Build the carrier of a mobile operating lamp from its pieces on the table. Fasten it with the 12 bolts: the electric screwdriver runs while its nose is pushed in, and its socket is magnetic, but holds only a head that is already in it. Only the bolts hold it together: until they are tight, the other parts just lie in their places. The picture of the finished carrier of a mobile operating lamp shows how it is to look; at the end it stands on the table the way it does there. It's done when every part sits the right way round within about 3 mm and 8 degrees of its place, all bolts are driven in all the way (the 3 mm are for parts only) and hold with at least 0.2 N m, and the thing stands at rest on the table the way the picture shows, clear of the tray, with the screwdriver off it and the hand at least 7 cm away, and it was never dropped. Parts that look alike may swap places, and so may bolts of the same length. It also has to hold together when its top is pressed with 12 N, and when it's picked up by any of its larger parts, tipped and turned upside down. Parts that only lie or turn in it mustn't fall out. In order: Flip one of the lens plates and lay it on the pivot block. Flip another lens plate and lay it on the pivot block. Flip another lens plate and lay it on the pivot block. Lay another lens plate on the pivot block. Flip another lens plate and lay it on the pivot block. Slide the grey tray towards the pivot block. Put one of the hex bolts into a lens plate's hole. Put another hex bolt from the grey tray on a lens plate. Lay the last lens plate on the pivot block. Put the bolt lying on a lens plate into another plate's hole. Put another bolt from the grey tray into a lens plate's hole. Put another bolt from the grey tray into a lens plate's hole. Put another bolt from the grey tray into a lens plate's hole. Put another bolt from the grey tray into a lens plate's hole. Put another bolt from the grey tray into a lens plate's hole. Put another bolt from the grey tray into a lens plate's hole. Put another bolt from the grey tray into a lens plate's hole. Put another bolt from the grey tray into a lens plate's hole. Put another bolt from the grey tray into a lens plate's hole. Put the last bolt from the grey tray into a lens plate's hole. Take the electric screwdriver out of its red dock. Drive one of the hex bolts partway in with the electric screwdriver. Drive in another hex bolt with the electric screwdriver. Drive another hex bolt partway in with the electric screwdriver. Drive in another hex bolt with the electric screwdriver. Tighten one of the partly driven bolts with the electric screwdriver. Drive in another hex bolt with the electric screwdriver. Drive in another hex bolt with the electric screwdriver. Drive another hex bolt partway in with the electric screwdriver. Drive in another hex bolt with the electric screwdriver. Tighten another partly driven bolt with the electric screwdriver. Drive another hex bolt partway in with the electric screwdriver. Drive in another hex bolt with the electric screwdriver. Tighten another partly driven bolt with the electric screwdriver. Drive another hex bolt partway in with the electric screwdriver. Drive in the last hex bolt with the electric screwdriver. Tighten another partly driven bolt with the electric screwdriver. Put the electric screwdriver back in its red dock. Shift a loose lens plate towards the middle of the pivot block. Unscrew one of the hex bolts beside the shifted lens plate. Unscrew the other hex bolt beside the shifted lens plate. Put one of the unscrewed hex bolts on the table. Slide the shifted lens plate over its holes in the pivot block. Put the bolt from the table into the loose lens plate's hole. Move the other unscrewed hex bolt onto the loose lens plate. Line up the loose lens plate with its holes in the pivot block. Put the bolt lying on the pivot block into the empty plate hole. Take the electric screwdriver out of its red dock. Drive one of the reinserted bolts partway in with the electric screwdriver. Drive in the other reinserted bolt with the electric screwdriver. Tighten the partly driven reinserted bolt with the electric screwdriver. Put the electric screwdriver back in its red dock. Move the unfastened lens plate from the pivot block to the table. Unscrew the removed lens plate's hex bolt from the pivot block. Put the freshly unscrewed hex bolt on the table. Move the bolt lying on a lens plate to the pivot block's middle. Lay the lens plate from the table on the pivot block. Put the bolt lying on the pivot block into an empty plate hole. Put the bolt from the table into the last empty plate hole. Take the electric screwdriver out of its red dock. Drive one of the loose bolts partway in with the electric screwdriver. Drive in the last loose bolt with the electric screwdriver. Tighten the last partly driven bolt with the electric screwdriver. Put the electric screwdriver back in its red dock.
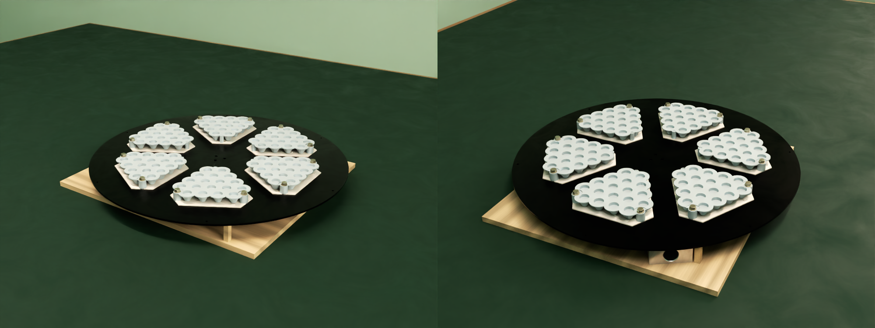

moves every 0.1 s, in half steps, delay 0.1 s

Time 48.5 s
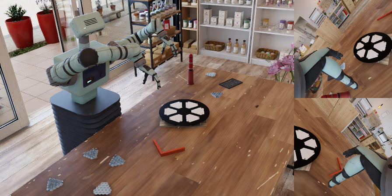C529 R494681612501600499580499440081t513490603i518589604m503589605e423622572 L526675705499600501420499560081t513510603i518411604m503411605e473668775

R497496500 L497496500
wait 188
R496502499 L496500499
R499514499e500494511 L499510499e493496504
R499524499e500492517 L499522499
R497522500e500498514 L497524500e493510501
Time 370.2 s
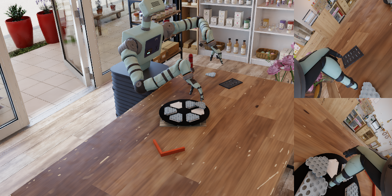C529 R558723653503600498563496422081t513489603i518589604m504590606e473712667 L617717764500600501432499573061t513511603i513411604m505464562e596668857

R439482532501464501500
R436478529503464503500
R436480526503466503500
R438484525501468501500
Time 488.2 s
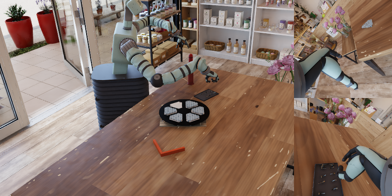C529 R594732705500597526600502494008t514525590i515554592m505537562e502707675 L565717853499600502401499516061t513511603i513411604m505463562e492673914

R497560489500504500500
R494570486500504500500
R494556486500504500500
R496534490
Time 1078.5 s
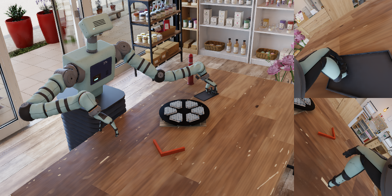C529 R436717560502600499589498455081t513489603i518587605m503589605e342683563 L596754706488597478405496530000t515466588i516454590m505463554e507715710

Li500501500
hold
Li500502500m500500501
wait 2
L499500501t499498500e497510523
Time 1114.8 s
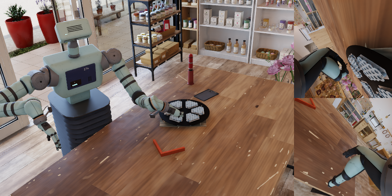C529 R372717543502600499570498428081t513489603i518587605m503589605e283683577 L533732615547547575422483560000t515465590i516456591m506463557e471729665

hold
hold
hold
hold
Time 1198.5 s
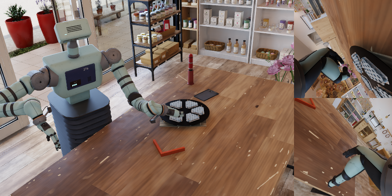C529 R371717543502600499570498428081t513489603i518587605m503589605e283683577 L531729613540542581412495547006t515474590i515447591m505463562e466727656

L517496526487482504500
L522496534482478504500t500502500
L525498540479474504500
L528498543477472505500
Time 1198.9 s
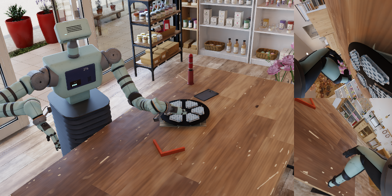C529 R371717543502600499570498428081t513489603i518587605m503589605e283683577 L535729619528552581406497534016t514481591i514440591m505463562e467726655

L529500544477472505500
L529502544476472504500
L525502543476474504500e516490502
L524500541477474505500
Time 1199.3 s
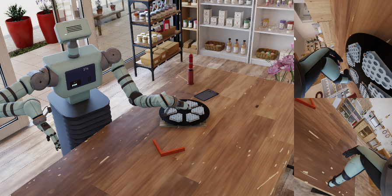C529 R371717543502600499570498428081t513489603i518587605m503589605e283683577 L541731628508567573401498513016t514481591i514440591m505463562e469724655

L525500543479472504500
L525500543479472501500
L528500543479474498500
L529498541477474494500
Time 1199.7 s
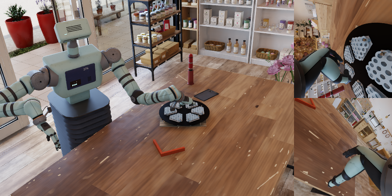C529 R371717543502600499570498428081t513489603i518587605m503589605e283683577 L546732638492579561400496492016t514481591i514440591m505463562e472722655

L526496541476472493500
L522498540479472493500
L521500541479474493500
L521500541479474493500
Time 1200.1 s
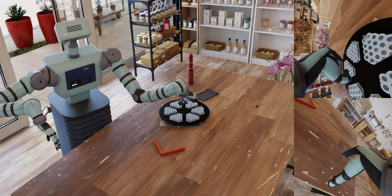C529 R371717543502600499570498428081t513489603i518587605m503589605e283683577 L551732647485589544404498472016t514481591i514440591m505463562e475721657

L521496541479472493500
L522494543477472491500
L522496545479472490500e518498516
L521498547480472491500
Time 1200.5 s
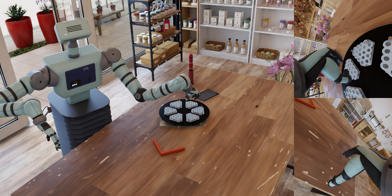C529 R371717543502600499570498428081t513489603i518587605m503589605e283683577 L556732656484596524412497452016t514481591i514440591m505463562e478720659

L522500545480474488500
L522502543482474484500
L522502543486472483500
L521502544486472483500
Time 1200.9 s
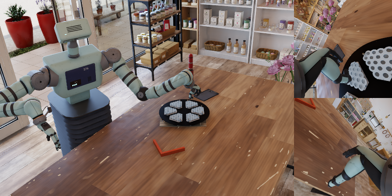C529 R371717543502600499570498428081t513489603i518587605m503589605e283683577 L561733665490599507424497435016t514481591i514440591m505463562e480721662

L521504544486472483500
L519504543485474481500
L519506540485474481500
L521506538487472481500
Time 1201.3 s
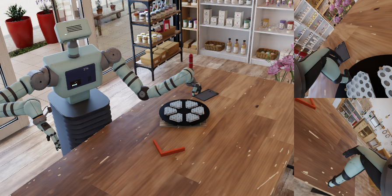C529 R372717543502600499570498428081t513489603i518587605m503589605e283683577 L565735674504600495439498421016t514481591i514440591m505463562e481722666

L519504540487472481500
L518504538486476483500
L514502528490482487500
L508500517494488491500
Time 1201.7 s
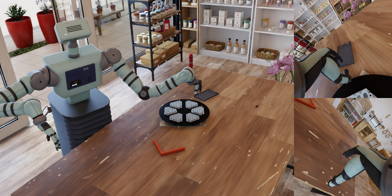C529 R372717543502600499570498428081t513489603i518587605m503589605e283683577 L570737682518597487455496411016t514481591i514440591m505463562e482723668

L503498509
hold
L499498501500500500500
hold
hold
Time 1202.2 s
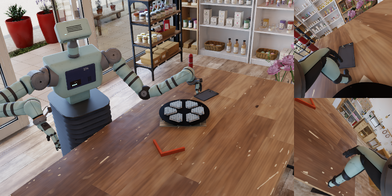C529 R372717543502600499570498428081t513489603i518587605m503589605e283683577 L571737683521597486458496409016t514481591i514440591m505463562e482723669

hold
B499504500
B495516500
B491530500
L507504513 B487541500
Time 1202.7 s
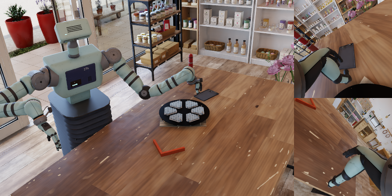C529 R373718546502600500570498428081t513489603i518587605m503589605e287683582 L573736686522597487458497409016t514481591i514440591m505463562e487723675

B484549500
B483552499
B485550499
B487543500
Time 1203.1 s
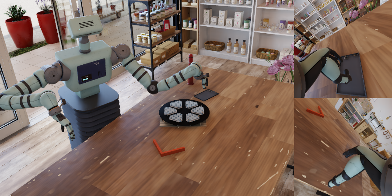C529 R389716566502600498570498428081t513489603i518587605m503589605e301683601 L588737706521597486458496409016t514481591i514440591m505463562e501723692

B490532500
B495517500
hold
hold
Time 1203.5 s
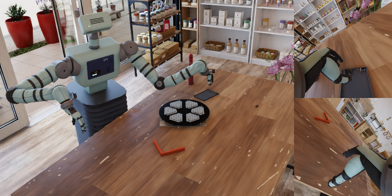C529 R397716575501600498570498428081t513489603i518587605m503589605e307684608 L596738715521597486458495409016t514481591i514440591m505463562e507723699

hold
hold
hold
hold
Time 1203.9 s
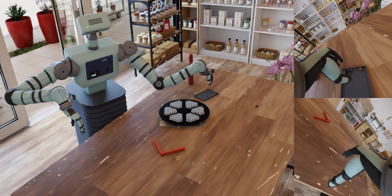C529 R396717574502600499570498428081t513489603i518587605m503589605e307683608 L595737714521597486458496409016t514481591i514440591m505463562e507723700

hold
hold
hold
hold
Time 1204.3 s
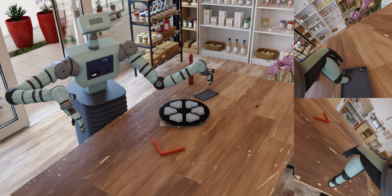C529 R396717574502600499570498428081t513489603i518587605m503589605e307683608 L595737714521597486458496409016t514481591i514440591m505463562e507723700

hold
hold
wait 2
L499498501
L497504503
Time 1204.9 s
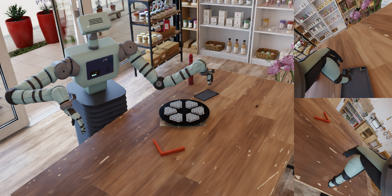C529 R396717574502600499570498428081t513489603i518587605m503589605e307683608 L595737714521597486458496409016t514481591i514440591m505463562e507723700

L497510506
L496520510500498500500
L494530511
L494534511500498500500
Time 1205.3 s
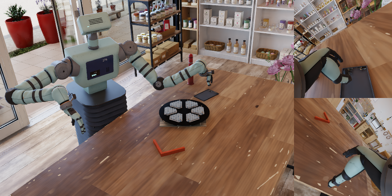C529 R396717574502600499570498428081t513489603i518587605m503589605e307683608 L594741715521597486459496409016t514481591i514440591m505463562e505725701

L494532511
L494522508
L496512507
hold
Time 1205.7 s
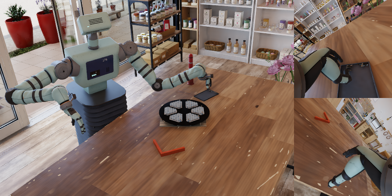C529 R396717574502600499570498428081t513489603i518587605m503589605e307683608 L593748717521597486460496409016t514481591i514440591m505463562e503728703

hold
hold
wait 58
L500502503497498500500
L501508501
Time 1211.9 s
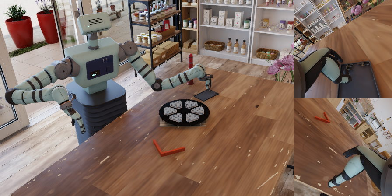C529 R396717574502600499570498428081t513489603i518587605m503589605e307683608 L593748717521597486460495408016t514481591i514440591m505463562e503728703

L503508500
L504508501
L503506503
hold
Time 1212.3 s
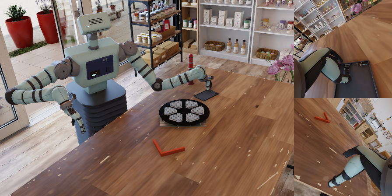C529 R396717574502600499570498428081t513489603i518587605m503589605e307683608 L594751717521597486460495408016t514481591i514440591m505463562e503728704

L499498501
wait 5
L499500501
L499502501
L500504503
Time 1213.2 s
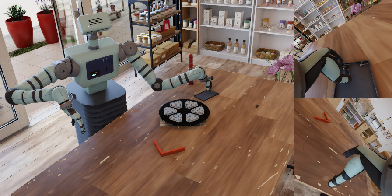C529 R396717574502600499570498428081t513489603i518587605m503589605e307683608 L594751717521597486460495408016t514481591i514440591m505463562e503728704

L500506503
L500506503
L499506501
L499498501
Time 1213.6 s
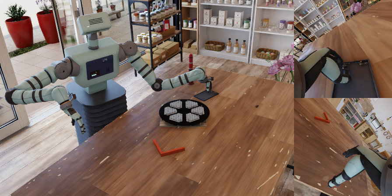C529 R396717574502600499570498428081t513489603i518587605m503589605e307683608 L594753718521597486460495408016t514481591i514441591m505463562e503728705

L499496501
hold
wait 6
L497496500
L494496500
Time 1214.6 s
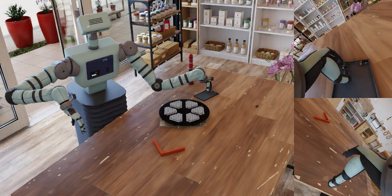C529 R396717574502600499570498428081t513489603i518587605m503589605e307683608 L594753717521597486460495408016t514481591i514440591m505463562e503728704

L493496499
L494498497
L493498496
L492496494
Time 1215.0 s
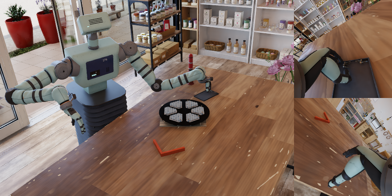C529 R396717574502600499570498428081t513489603i518587605m503589605e307683608 L593753717521597486460495408016t514481591i514440591m505463562e502729704

L492496494
L493498496
L493498496
L493498496500498500500
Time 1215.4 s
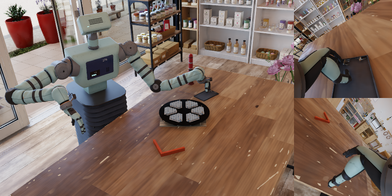C529 R396717574502600499570498428081t513489603i518587605m503589605e307683608 L592753715521597486460495408016t514481591i514440591m505463562e500729702

L493498496500496500500
L493498496500494500500
L493498496500494500500
L494498494500494500500
